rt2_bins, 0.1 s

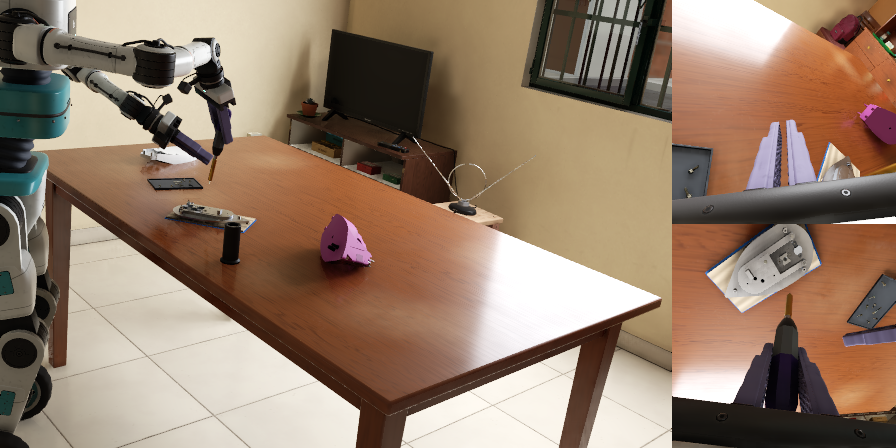R 536 18 228, 27 34 -90, -47 86 18, 29. L 509 203 113, 85 -22 -48, 18 -74 65, 8. Base. Camera 335 -2084 726, 24 92 -32, 97 -21 12

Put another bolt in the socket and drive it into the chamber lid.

0 135 118 119 121 120 125 217 127 135 123 120 149 138 237 128 128 128
